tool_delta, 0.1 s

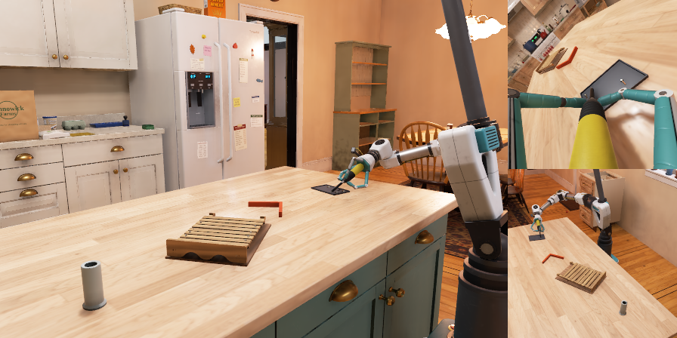R 382 414 1681, -75 46 -48, 20 84 50, 20, tips 0 -17 166, 16 7 166, -13 6 165. Base. Camera 446, 0 20 98, 100 1 0

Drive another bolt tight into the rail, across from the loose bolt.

R501497505499500500485t500522486i475484477m524488482 B500500500
